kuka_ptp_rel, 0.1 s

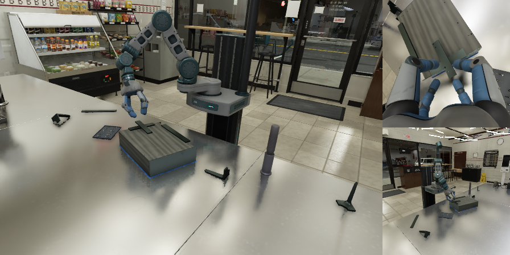R joints 18 24 24 119 -39 44 78, 527 -110 902, 13 49 -86, -4 -87 -50, 52, tips 0 -36 157, 35 0 158, 0 36 158, -35 0 158. Torso joints 588. Base. Camera 1308 776 1358, -74 -53 -41, -60 80 5

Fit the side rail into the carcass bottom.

PTP_REL {A1 1.73, A2 0.72, A3 4.44, A4 -2.02, A5 -3.24, A6 -0.09, A7 2.27}
GRIP(52.7)
